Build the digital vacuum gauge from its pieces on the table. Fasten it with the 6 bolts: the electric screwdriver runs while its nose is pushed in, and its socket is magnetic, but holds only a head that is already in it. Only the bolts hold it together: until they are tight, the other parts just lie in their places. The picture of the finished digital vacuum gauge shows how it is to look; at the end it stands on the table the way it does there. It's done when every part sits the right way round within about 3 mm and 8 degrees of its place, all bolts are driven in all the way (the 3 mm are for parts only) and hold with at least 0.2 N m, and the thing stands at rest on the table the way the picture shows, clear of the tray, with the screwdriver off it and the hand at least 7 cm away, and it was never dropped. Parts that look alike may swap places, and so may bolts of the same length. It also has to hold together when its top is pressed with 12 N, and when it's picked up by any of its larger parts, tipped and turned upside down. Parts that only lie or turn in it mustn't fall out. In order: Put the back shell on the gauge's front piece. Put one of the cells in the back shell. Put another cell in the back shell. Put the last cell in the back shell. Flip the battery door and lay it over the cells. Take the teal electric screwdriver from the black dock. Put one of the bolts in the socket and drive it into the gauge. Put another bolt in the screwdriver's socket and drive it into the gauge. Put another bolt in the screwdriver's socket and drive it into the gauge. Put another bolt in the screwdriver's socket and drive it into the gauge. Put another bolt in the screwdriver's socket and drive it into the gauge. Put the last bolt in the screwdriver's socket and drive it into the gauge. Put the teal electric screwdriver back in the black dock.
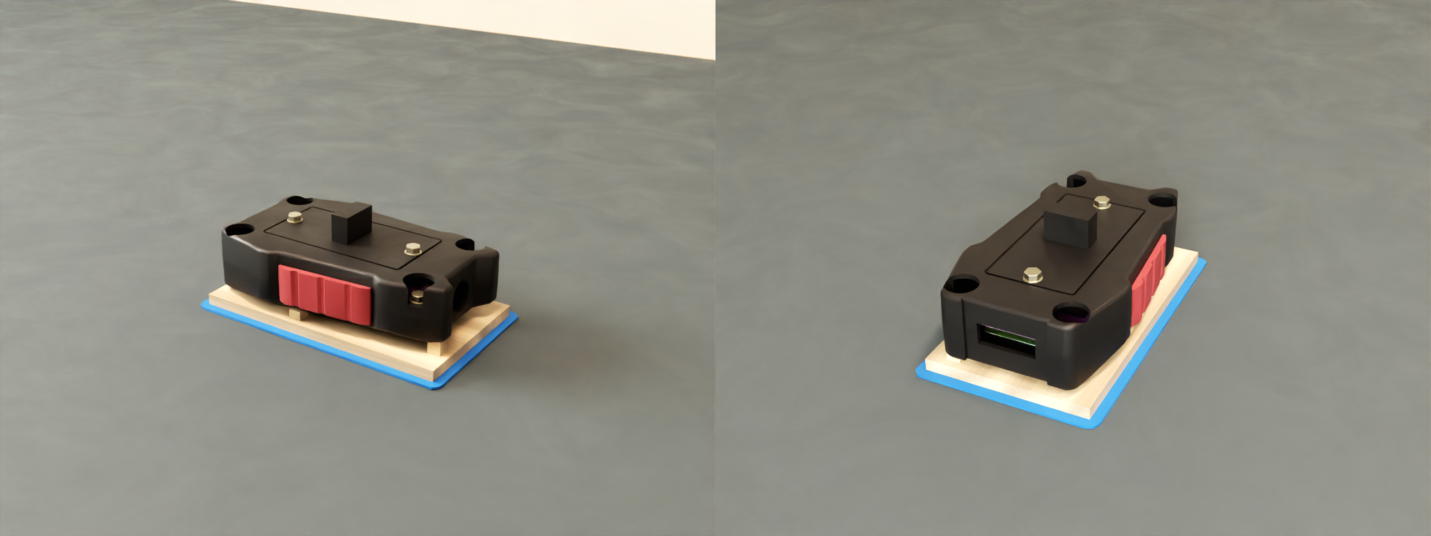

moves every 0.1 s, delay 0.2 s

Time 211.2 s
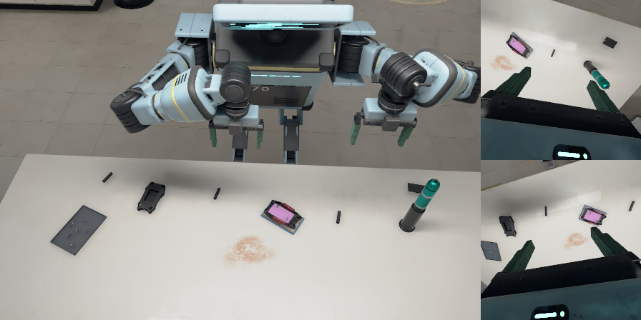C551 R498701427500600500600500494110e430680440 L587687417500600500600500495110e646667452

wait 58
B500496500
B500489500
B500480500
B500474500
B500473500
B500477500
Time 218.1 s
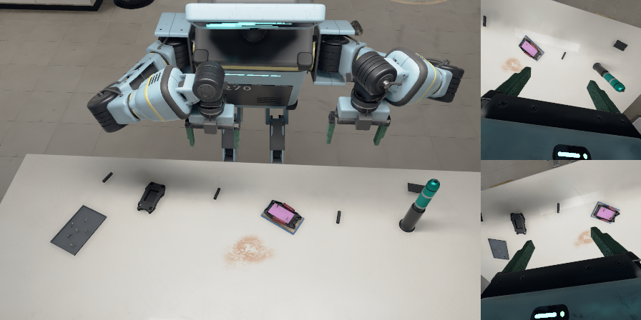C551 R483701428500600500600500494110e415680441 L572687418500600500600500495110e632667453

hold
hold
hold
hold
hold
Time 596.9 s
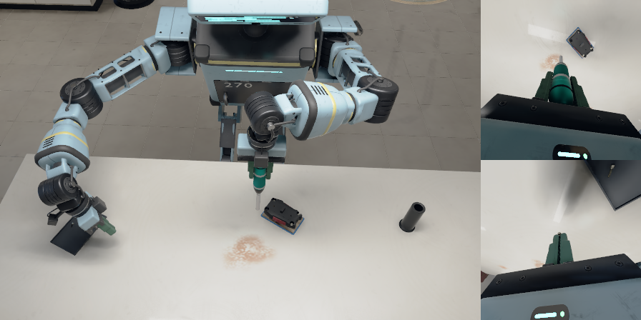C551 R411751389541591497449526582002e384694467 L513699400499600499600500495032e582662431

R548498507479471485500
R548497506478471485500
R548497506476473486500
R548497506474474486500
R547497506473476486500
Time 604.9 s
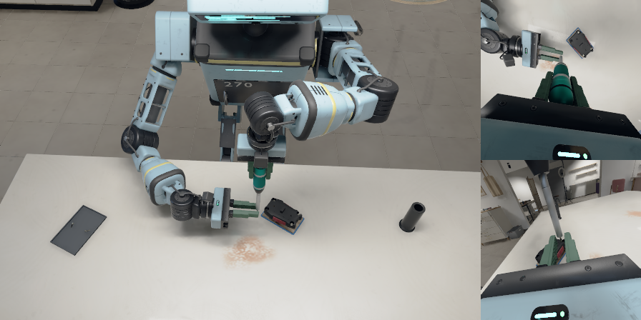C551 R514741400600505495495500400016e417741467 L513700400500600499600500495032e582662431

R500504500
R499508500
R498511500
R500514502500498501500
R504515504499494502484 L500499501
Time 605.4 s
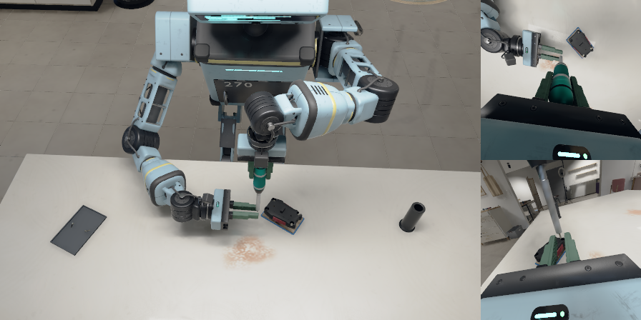C551 R513743400600505495495500400016e417742468 L513700400499600499600500495032e582662431

R512513508498487505500 L503499505
R520510512497480509500 L506499509
R528508516496472512500 L510501515
R532507518496468513500 L513504520
R531505518496468512500 L513512521
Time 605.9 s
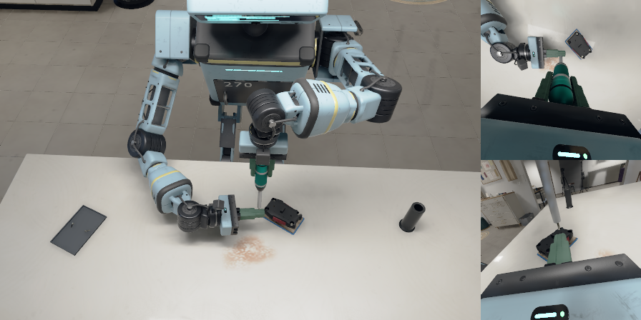C551 R519750404597515517518497402000e424739462 L515700402499600499600500495032e584662431

R527504516496471510500 L512520519
R519503511497478508500 L508526514
R511502506498486505500 L505528509
R505501503499493503500 L503523506
L502514503
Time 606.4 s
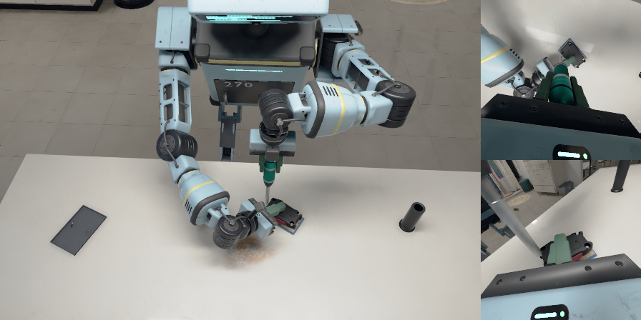C551 R533752411573533560564499423000e452723444 L521709412499600499600501495032e594666431

L501506502
R499500500500500500500
hold
R500500500
hold
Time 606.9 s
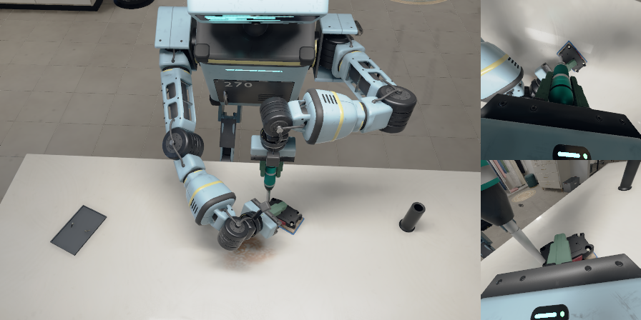C551 R534752412570534563567500425000e458719443 L521715413499600499600501495032e596671431

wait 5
L500502500
L501504500
L501505500
L500504500
L500504500
L500503500
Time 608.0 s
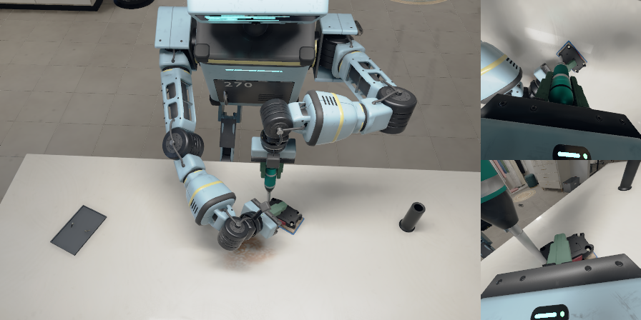C551 R534752411570534563567500425000e458719443 L522717413499600499600500495032e596672431

L500503500
L500502500
L500502500
L500502500
L500499500
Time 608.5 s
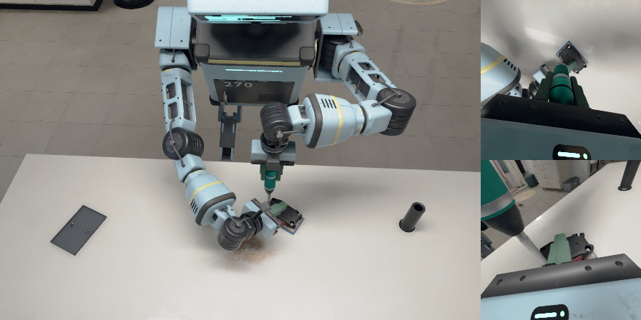C551 R534752411570534563567500425000e458719443 L522719413500600499600500495032e596673431

hold
hold
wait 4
L499500501
hold
L499501501
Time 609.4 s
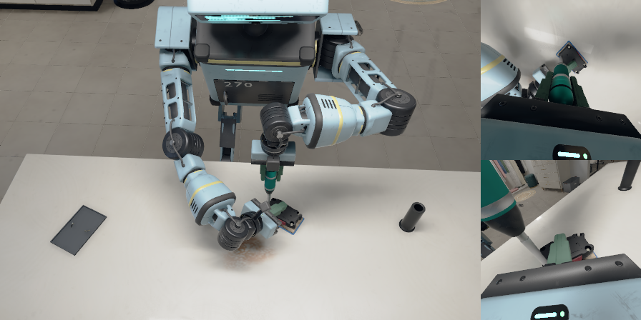C551 R534752412570534563567500425000e458719443 L522719413500600499600500495032e596673431

L499501501
hold
L499500499500500500500
L500499500
L501499501
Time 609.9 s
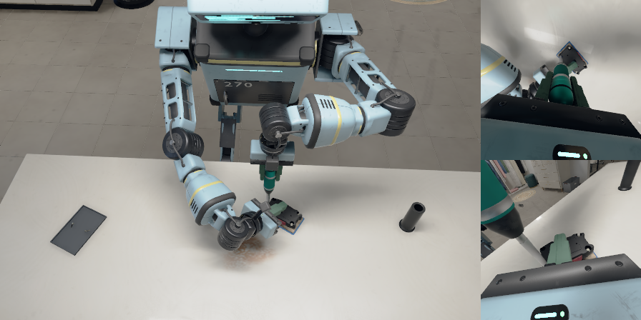C551 R534752411570534563567500425000e458719443 L521720413500600499600500495032e596673431

L501500501
L501500499
L500501499
hold
L500500500
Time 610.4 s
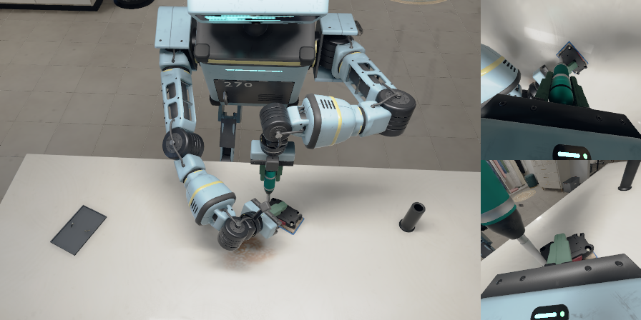C551 R534752412570534563567500425000e458719443 L521720413500600499600500494032e596673431

hold
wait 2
Le495532497
hold
hold
R500501500 L500500500
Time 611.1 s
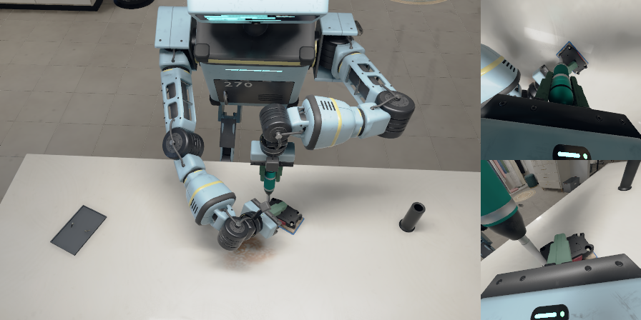C551 R534752412570534563567500425000e458719443 L521720413500600499600500494032e596679430

R500503500 L500502500
R500504500 L500504500
R500505500 L500506500
R500506500 L500507500
R500506500
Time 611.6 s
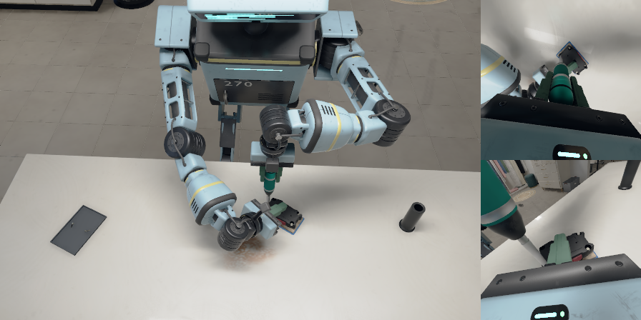C551 R534753411570534563567500425000e459719443 L521721413500600499600500495032e595682430

R500506500
hold
hold
L500505499
hold
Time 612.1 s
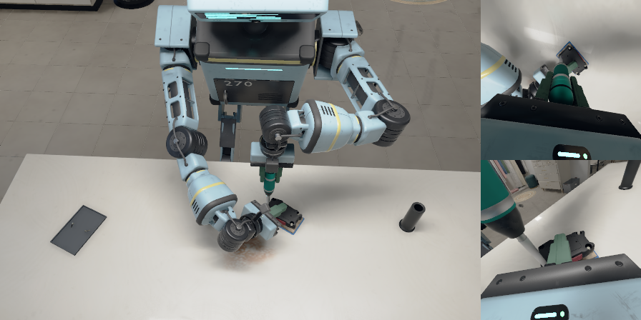C551 R534754412570533563567499426000e460719444 L521722413500600499600500495032e595683430

hold
hold
L500505500
hold
hold
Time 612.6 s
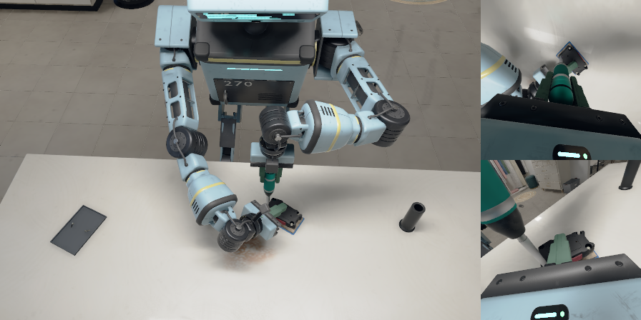C551 R534754412570533563567499426000e461719444 L521722413500600499600500495032e595683430

hold
L501505499
hold
hold
hold
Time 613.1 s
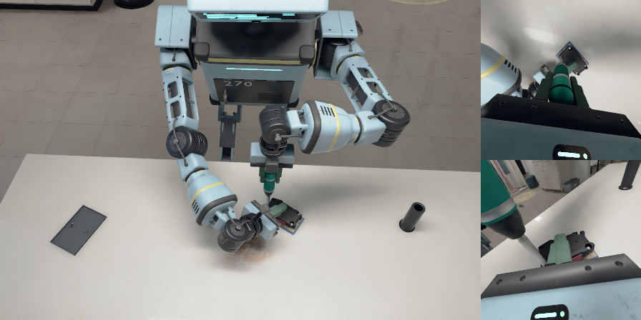C551 R534754412570533563567499426000e461719444 L521722413500600498600500495032e595683430

L500505499
hold
L500505500
hold
hold
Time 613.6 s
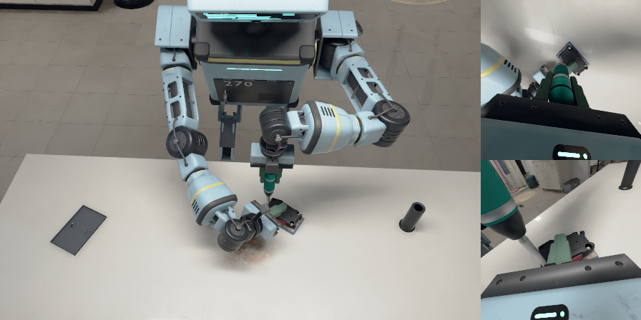C551 R534754412570533563567499426000e461719444 L521723413500600499600500495032e595683430

L500506499
hold
hold
R499507499
hold
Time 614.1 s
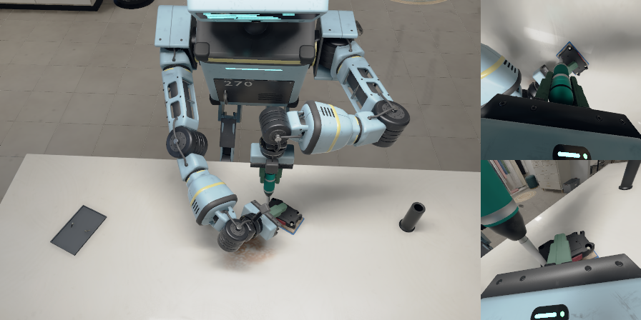C551 R534754412570533563567499426000e461719444 L521723413500600499600500495032e595683430

R499506499
hold
hold
hold
hold
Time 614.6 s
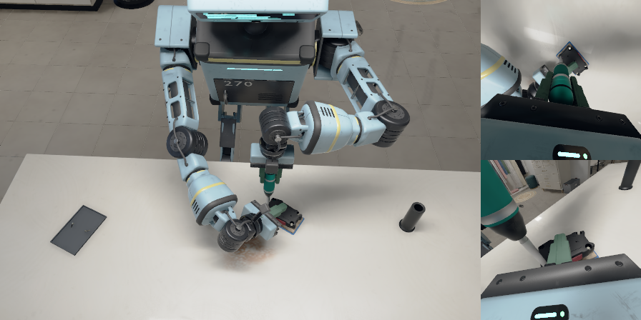C551 R534754412570533563567499426000e461719444 L521723413500600499600500495032e595683430

L500506500
hold
hold
hold
hold
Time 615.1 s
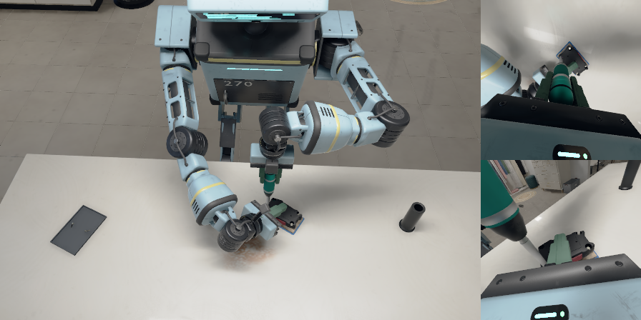C551 R534754412570533563567499426000e461719444 L521723413500600498600500495032e595683430

hold
hold
hold
hold
hold
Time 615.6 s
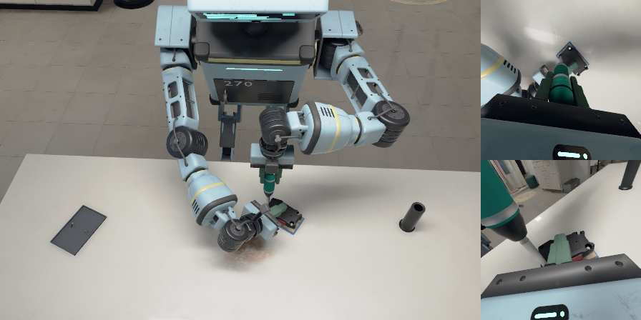C551 R534754412570533563567499426000e461719444 L521723413500600498600500495032e595684430

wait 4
L500501499
L500497499
L501494499e501493500
L501492500e501488500
Re500501501 L500489500e501485501
L500490499
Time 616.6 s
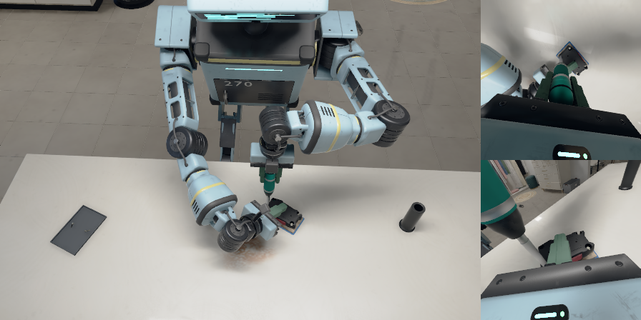C551 R534754412570533563567499426000e461719444 L521722413500600499600500495032e595682430

R500506500
hold
hold
R499506500
hold
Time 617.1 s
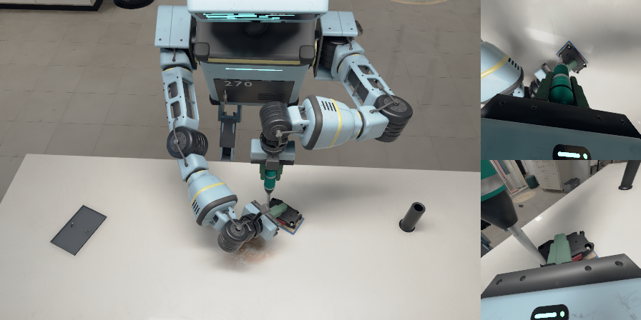C551 R534754412570533563567499426000e461719444 L521719413500600499600500495032e595678430

hold
hold
hold
hold
hold
hold
hold
hold
hold
L500499500
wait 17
R498505499
R497502498
R493498495
R487491490
R479487486498500501514 L500498500
R469488485496500502510 L500494500
